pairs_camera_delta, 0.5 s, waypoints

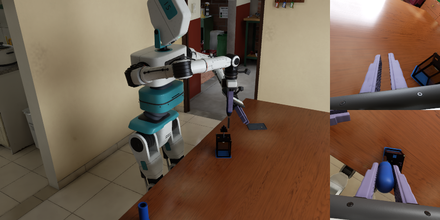R 343 -12 1628, 5 91 41, -9 41 -91, 32. L 477 67 1814, 28 75 -60, -69 -28 -67, 16. Base. Camera 1700, -5 -91 -41

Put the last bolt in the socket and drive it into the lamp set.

R: position x=+6 y=+21 z=+5 rotation rx=-0.2 ry=+0.1 rz=-0.2 grip=-10 | L: position x=+78 y=-3 z=+44 rotation rx=+3.3 ry=-35.0 rz=+8.0 | base forward=+0 left=+0 turn_left=+0.0
